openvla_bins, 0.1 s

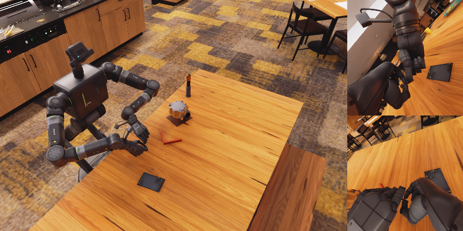R -186 179 1604, 26 -11 96, 75 65 -12, 0, tips 17 37 107, 19 54 107, 7 45 62, -10 43 56, -22 42 51. L -170 171 1602, 50 79 35, -33 -20 92, 0, tips 18 -37 106, 19 -52 108, 7 -45 63, -10 -43 56, -22 -41 51. Base. Camera 1383, -2 -74 -67

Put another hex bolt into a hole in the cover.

128 128 128 128 128 128 13 128 126 128 128 131 128 128 128 130 128 127 130 128 127 129 128 128 128 128 128 128 0 128 128 128 128 128 128 128 128 128 128 128 128 128 128 128 128 128 128
